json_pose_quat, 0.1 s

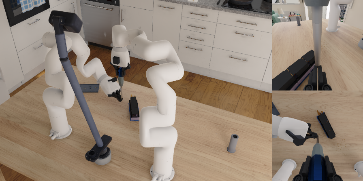R 375 85 320, -1 0 -100, 4 -100 0, 29. L 382 107 115, -32 -87 -38, -94 34 0, 2. Camera -847 -647 1240, 71 37 -60, 46 -89 0
{"right": {"position": [0.375, 0.085, 0.320], "rotation": [0.002, 1.000, 0.019, -0.006], "gripper": 0.029}, "left": {"position": [0.382, 0.107, 0.115], "rotation": [0.457, 0.478, -0.680, 0.319], "gripper": 0.002}}

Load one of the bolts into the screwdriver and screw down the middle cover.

{"right": {"position": [0.375, 0.085, 0.318], "rotation": [0.002, 1.000, 0.017, -0.006], "gripper": 0.000}, "left": {"position": [0.383, 0.108, 0.115], "rotation": [0.459, 0.477, -0.678, 0.320], "gripper": 0.000}}
